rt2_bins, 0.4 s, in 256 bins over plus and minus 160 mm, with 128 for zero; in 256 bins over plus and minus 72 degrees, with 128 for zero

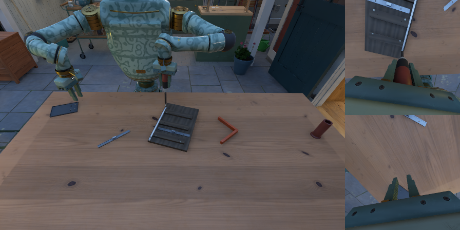R 467 -260 182, 0 0 -100, 96 -27 0, 24. L 360 164 188, 0 0 -100, -26 -96 0, 32. Base. Camera 1119 200 690, -72 0 -69, -1 100 1

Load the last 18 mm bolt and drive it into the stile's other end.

0 128 128 128 128 128 128 200 132 127 119 128 128 128 205 128 128 128
